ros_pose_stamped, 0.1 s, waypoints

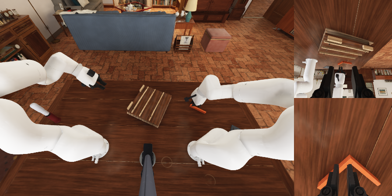R 387 -354 92, 6 2 -100, 97 23 6, 13. L 414 328 250, 0 -64 -77, 100 0 0, 30. Camera -87 2 799, 59 2 -81, 3 -100 0
right_pose: {position: {x: 0.3868, y: -0.3537, z: 0.0916}, orientation: {x: 0.619, y: 0.785, z: 0.027, w: 0.016}}
right_gripper: {position: 0.0134}
left_pose: {position: {x: 0.4142, y: 0.3280, z: 0.2499}, orientation: {x: 0.664, y: 0.665, z: -0.243, w: 0.240}}
left_gripper: {position: 0.0296}

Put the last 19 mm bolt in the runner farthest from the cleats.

right_pose: {position: {x: 0.3346, y: -0.4397, z: 0.0855}, orientation: {x: 0.527, y: 0.849, z: 0.017, w: 0.029}}
left_pose: {position: {x: 0.4140, y: 0.3279, z: 0.2499}, orientation: {x: 0.665, y: 0.665, z: -0.241, w: 0.239}}
left_gripper: {position: 0.0302}
